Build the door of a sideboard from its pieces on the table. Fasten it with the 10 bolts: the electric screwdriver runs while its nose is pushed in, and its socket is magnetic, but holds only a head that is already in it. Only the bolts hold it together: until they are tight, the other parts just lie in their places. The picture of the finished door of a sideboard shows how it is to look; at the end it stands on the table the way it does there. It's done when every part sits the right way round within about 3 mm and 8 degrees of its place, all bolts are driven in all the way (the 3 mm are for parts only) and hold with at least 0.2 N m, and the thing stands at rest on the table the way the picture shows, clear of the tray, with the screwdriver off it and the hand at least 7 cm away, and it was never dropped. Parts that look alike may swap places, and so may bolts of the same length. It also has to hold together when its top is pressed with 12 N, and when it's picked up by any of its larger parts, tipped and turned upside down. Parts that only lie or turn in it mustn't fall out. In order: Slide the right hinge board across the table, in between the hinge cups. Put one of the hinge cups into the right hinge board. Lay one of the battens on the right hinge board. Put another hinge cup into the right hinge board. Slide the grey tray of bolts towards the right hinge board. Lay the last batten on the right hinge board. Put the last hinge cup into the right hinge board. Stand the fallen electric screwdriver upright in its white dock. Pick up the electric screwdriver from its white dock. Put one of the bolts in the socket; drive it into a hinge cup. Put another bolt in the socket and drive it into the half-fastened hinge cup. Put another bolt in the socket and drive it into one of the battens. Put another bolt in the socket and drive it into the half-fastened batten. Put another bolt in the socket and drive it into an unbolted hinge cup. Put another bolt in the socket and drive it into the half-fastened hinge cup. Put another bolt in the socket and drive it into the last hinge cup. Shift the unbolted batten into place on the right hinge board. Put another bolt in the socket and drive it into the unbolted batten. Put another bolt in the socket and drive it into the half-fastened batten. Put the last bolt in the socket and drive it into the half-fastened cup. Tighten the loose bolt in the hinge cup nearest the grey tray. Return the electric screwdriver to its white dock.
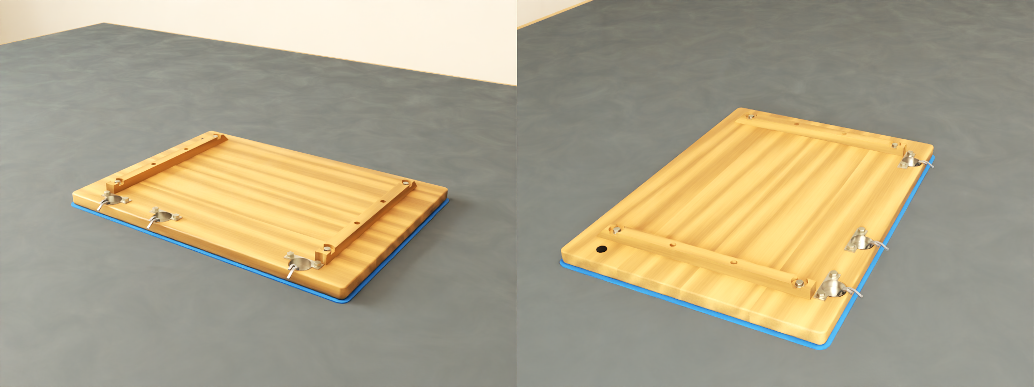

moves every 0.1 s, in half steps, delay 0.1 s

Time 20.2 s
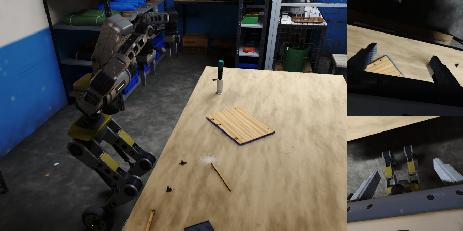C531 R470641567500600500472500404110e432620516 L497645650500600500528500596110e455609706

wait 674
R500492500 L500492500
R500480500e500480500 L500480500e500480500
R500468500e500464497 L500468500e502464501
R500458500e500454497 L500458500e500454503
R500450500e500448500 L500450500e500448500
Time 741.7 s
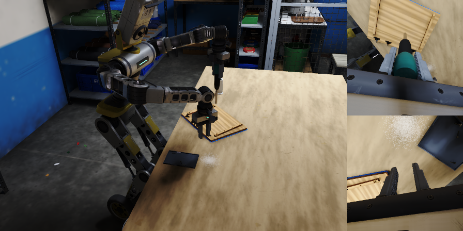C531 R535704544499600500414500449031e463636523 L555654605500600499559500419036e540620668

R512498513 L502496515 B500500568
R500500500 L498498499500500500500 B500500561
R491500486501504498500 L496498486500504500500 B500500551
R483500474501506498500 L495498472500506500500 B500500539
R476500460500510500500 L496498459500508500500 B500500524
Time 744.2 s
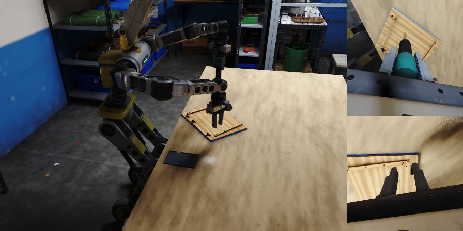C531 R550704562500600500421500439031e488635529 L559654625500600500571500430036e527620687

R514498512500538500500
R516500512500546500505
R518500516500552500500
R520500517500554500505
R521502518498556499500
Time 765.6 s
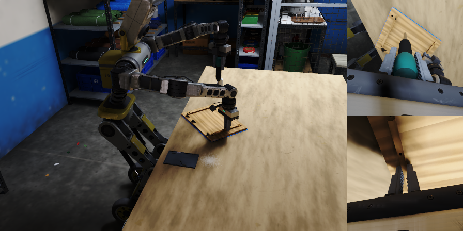C531 R566720578501600500454501589009e503644549 L558654625500600500571500430036e527620687

R494504500
hold
R497506497
R498506499
R500506500
R500506500499498502500
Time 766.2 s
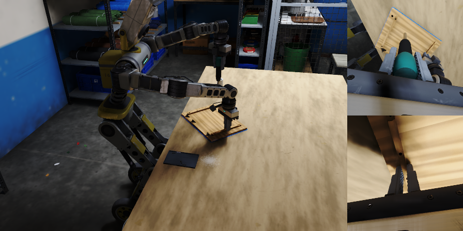C531 R566720578501600500454500589009e503644549 L558654625500600500571500430036e527620687

R499506502499494502500
hold
hold
R499504502502502501500
R499506502502508501500
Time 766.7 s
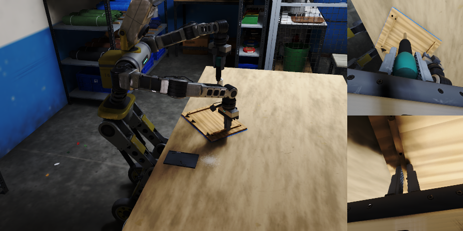C531 R566720578501600500453501588009e503644549 L558654625500600500571500430036e527620687

R499506502500508500500
hold
R499504502500500500500
R499504502502498501500
hold
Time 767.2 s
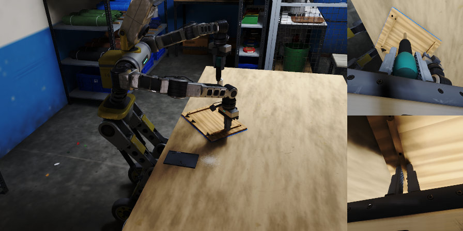C531 R566720578501600500455501589009e503644549 L559654625500600500571500430036e527620687

hold
hold
hold
Re495532493
hold
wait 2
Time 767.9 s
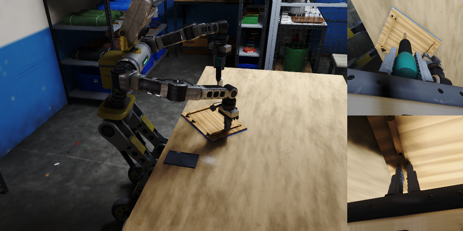C531 R566720578500600500455500589009e502648548 L559654625500600500571500430036e527621686

hold
hold
hold
hold
hold
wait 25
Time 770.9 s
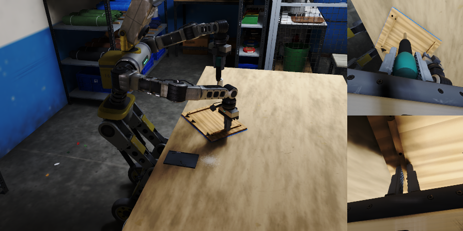C531 R566720578500600500455500589009e502648548 L558654625500600500571500430036e527621686

hold
hold
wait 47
R499504502500500500515
R499504502500500500513
R499502502
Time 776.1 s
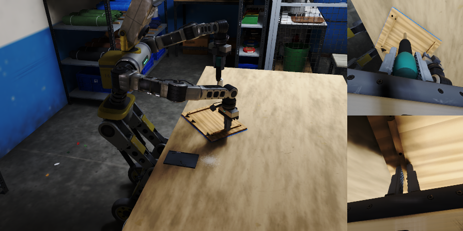C531 R565720578500600500455500589023e502648548 L559654625500600500571500430036e527621686

R500496500
hold
hold
hold
R500496500
R500494500
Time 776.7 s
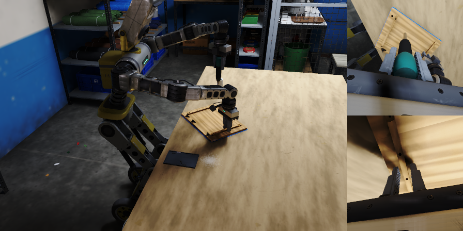C531 R565720578500600500455500589022e502648548 L559654625500600500571500430036e527621686

R500486500
R499478502
R500468500
R500462500500500500508
R500456500
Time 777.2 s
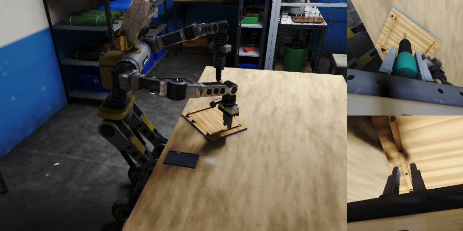C531 R565714578500600500455500589023e502645547 L559654625500600500571500430036e527621686

R498456499
R498460499
R500466500
R500476500
R500484500
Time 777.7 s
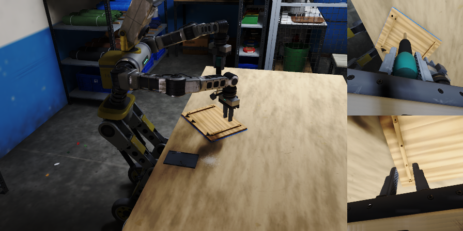C531 R565704578501600500455500589030e501640546 L559654625500600500571500430036e527621686

hold
hold
hold
hold
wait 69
R498500496 L498498496 B500500493
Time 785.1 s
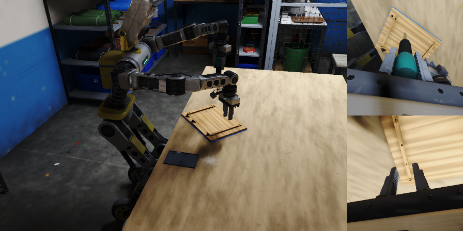C531 R565702578500600500455500589030e501639546 L559654625500600500571500430036e527621686

R492500482500504500500 L498498485500504500500 B500500479
R482500463500508500500 L493498465500508500500 B500500464
R471500451500510500500 L488498450500512500500 B500500451
R467498450500512500500 L487498448500512500500 B500500441
R468498458500510500500 L486498456501510498500 B500500433
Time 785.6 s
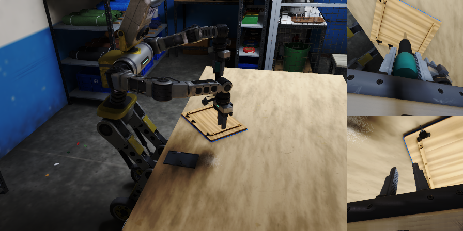C531 R552702554500600500472501596030e487639534 L554654602499600500557500418036e530621671

R474500469500508500500 L487496467500508497500 B500500430
R482500481500506500500 L490496481498506499500 B500500431
B500500435
R505500507502498501500 L503498505500498500500 B500500443
R517500515502494501500 L511498518500494500500 B500500454
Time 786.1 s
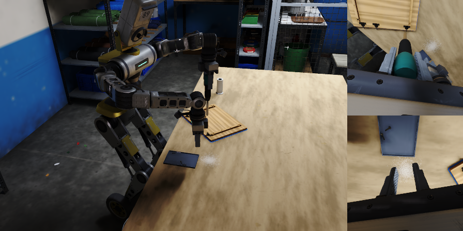C531 R520702522501600500503500600030e451638519 L537654567500600500529500404036e530620638

R531500522499492502500 L520500528499492502500 B500500467
R545500531499490502500 L528498538499490502500 B500500482
R551500536500488500500 L532498542500488500500e530496542
R548498534500490500500 L531498540500488500500
R533498523498492499500 L520498531500492500500
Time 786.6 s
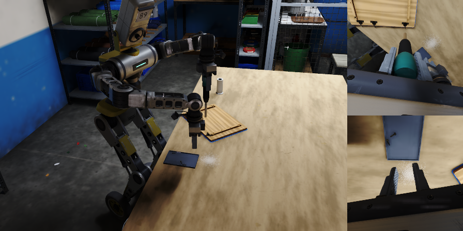C531 R520702523500600500502500600030e447639523 L537654568500600500530500405036e535621635

R516500512 L508498515
R506502505500498500500 L502498504
R502500501
hold
L500498500500498500500
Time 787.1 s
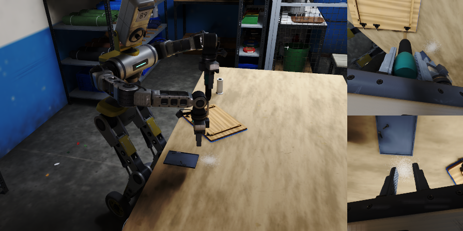C531 R524702525500600500499500600030e452639526 L539654571500600500532500405036e538621640

R500500500
hold
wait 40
R497500500500496500500 L500496503500504500500
R494500498500490500500 L500496506500510500500e502490507
R493498496500480500500 L502494510500518500500e502484513
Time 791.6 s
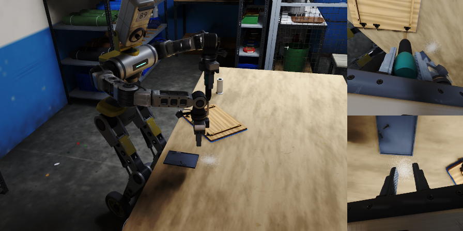C531 R524702525500600500497500600030e452639525 L539654571500600500531500405036e538620640

R489498498500472500500 L502492513500526500500
R484498497500464500500 L504490517500534500500
R483500493500456500500 L503488521500542500500e506486521
R480502493500448500500 L504488525500548500500e505480528
R477502493500442500500 L506488527500554500500
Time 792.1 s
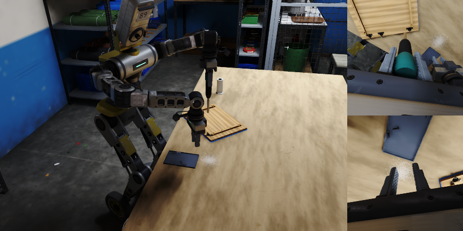C531 R520702524500600500469500595030e449639523 L540653575500600500504500400036e540618644

R477504493500442500500 L506492527500554500500e510496525
R477506493500442500500 L503494527500554500500e507486528
R476510495502442501500 L505494528500556500500
R477510493502442501500 L505494528502556501500e510498525
R477514493500440500500 L506498527502554501500
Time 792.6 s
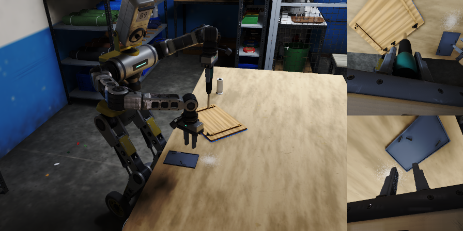C531 R514704522500600500424500565030e442640520 L541651582500600500454500411036e542616652

R477516493500440500500 L503500527500554500500
R477516493500442500500 L504502525500550500500
R478518494500442500500 L504502522500546500500
R478522494500446500500 L504502520500538500500e505502518
R481526494500452500500 L502502515500530500500
